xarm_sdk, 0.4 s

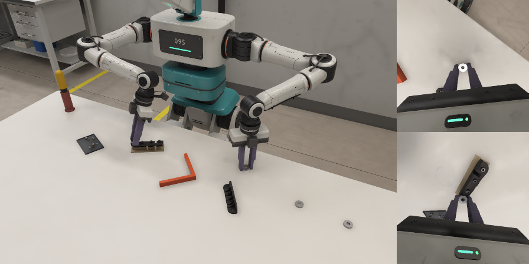R 447 -47 51, 25 -20 -95, 63 77 0, 26. L 350 386 12, 0 0 -100, -64 76 0, 26. Base. Camera 1188 650 799, -71 -39 -59, -47 88 -2
right.set_servo_cartesian([447.0, -47.1, 51.0, -180.0, 18.7, 140.8])
right.set_gripper_position(173)
left.set_servo_cartesian([349.7, 386.2, 12.1, -180.0, -0.2, -139.9])
left.set_gripper_position(174)
base.move(0.0, 0.0, 0.0)

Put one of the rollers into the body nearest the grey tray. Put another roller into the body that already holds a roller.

right.set_servo_cartesian([449.3, -48.4, 48.6, -179.6, 3.4, 140.8])
right.set_gripper_position(103)
left.set_servo_cartesian([349.9, 385.9, 12.0, -179.9, -0.2, -139.9])
left.set_gripper_position(109)
base.move(-0.1, 0.0, 0.0)
